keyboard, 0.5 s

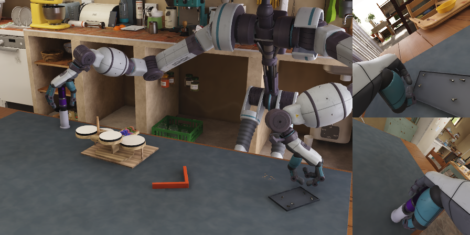R -541 662 1862, -3 100 1, -94 -2 -34, 64, tips 21 16 153, 33 100 155, 9 100 155. L 465 760 1282, 1 100 -4, -93 3 36, 0, tips 24 -45 133, 27 -72 136, 9 -54 93. Base. Camera 1547, 0 37 93, 100 0 0

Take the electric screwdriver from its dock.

R> f2
